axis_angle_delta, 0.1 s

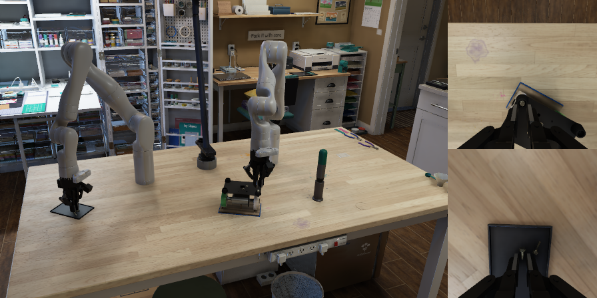R 241 -651 28, 0 0 -100, 77 -64 0, 11. L 513 47 157, 1 0 -100, 1 -100 0, 13. Camera 1773 -578 891, -86 33 -39, 35 94 1

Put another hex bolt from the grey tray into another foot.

right position: 0.0 0.0 0.0; gripper: 0.5
